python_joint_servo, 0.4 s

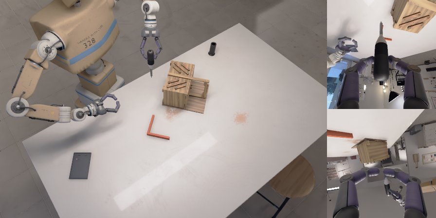R joints 31 73 -71 116 -4 21 -28, 343 -181 920, 35 90 -28, -88 41 23, 7, tips 0 -12 130, 0 11 130. L joints 122 23 -95 106 -56 12 36, 431 27 1123, 30 -50 -81, 84 54 -2, 28, tips 0 22 145, 0 -23 146. Torso joints 502. Base. Camera 996 -780 2135, -28 47 -84, 85 52 0
right.servo_j([0.547, 1.272, -1.241, 2.026, -0.066, 0.374, -0.493])
right.gripper.move(0.007)
right.move_thumb(0.000, -0.012, 0.130)
right.move_index(0.000, 0.011, 0.130)
left.servo_j([2.130, 0.410, -1.664, 1.842, -0.975, 0.204, 0.635])
left.gripper.move(0.028)
left.move_thumb(0.000, 0.022, 0.145)
left.move_index(0.000, -0.023, 0.146)
torso.move(0.502)
base.move(0.000, 0.000, 0.000)

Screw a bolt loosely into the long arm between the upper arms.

right.servo_j([0.686, 1.441, -1.189, 1.967, -0.459, 0.395, -0.321])
right.move_thumb(0.000, -0.013, 0.130)
right.move_index(0.000, 0.012, 0.131)
left.servo_j([2.108, 0.435, -1.711, 1.688, -0.983, 0.227, 0.523])
left.gripper.move(0.013)
left.move_thumb(0.000, -0.005, 0.133)
left.move_index(0.000, 0.018, 0.124)
